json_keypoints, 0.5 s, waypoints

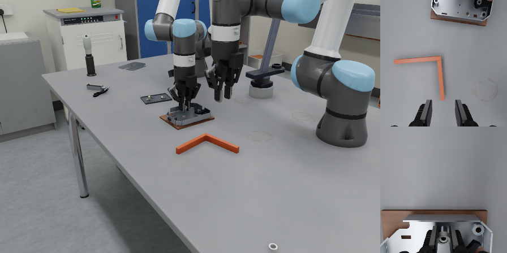R 375 -12 40, 1 0 -100, -100 -1 -1, 15. L 407 246 171, 0 0 -100, -99 -14 0, 32. Camera 982 944 498, -50 -75 -44, -83 55 -1
{"right": {"points": [373.8, -12.0, 159.7, 392.3, -12.2, 39.9, 357.3, -12.4, 39.6]}, "left": {"points": [407.3, 245.6, 291.3, 381.4, 241.9, 171.3, 432.8, 249.2, 171.2]}}

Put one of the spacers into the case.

{"right": {"points": [373.8, -11.8, 160.7, 399.8, -12.2, 40.9, 349.8, -12.4, 40.5]}, "left": {"points": [407.2, 245.5, 291.3, 381.3, 241.9, 171.4, 432.8, 249.2, 171.3]}}
